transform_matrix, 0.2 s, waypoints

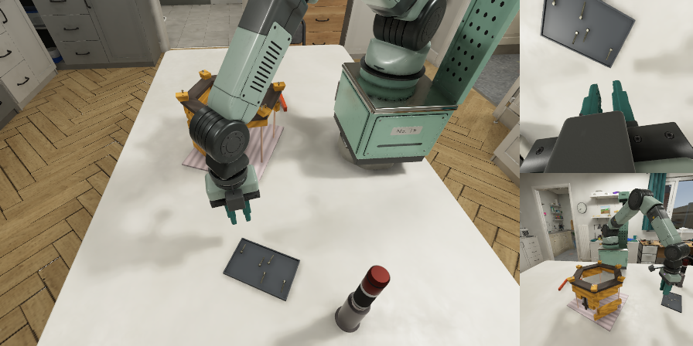R 418 303 102, -9 -1 -100, 99 14 -9, 20. Camera 395 648 584, -4 -70 -72, -100 7 -1
matrix: -0.137 0.987 -0.086 0.418 0.991 0.137 -0.009 0.303 0.003 -0.086 -0.996 0.102; gripper: 0.020

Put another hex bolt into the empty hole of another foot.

matrix: 0.186 0.982 -0.017 0.419 0.981 -0.187 -0.044 0.342 -0.047 -0.008 -0.999 0.043
